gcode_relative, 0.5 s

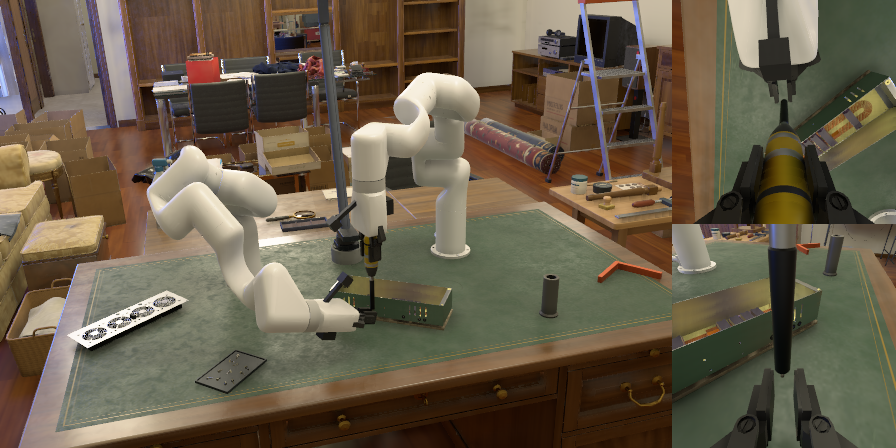R 507 -84 74, -27 91 -30, 96 28 0, 16. L 499 -61 246, 0 0 -100, -98 -20 0, 33. Camera 1867 -446 856, -91 20 -36, 24 97 -5

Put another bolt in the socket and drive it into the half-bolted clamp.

T1 G91 G1 X7.1 Y-25.2 Z-1.9
T2 G91 G1 X-4.6 Y7.4 Z14.1 A0.0 B0.0 C0.0 S0.0
